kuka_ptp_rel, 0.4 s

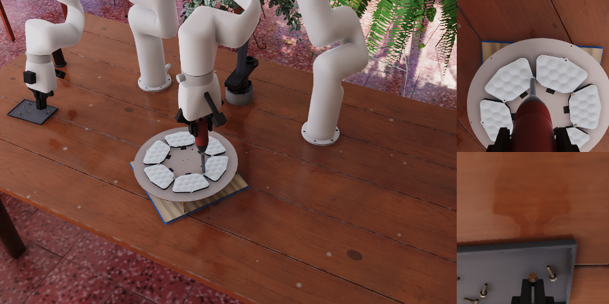R joints -2 8 -36 148 61 19 -93, 382 -586 44, 34 1 -94, 0 100 1, 2. L joints 119 37 -105 116 37 78 62, 445 96 251, 0 0 -100, 86 -51 0, 36. Camera 1195 552 1015, -64 -32 -70, -44 90 0

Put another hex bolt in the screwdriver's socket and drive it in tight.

R: PTP_REL {A1 2.57, A2 -12.24, A3 -0.84, A4 3.48, A5 -25.86, A6 10.07, A7 42.81}
R: GRIP(0.5)
L: PTP_REL {A1 0.04, A2 0.14, A3 0.35, A4 0.51, A5 0.30, A6 -0.52, A7 -0.05}
L: GRIP(0.0)
